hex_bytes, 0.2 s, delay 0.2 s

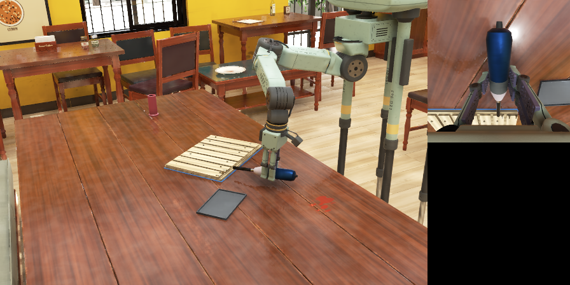R 151 646 1270, -9 99 5, -52 -1 -85, 37. Base. Camera 690, -2 39 92, 100 5 0

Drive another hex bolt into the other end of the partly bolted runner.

7E482680A800800800D5C800800800
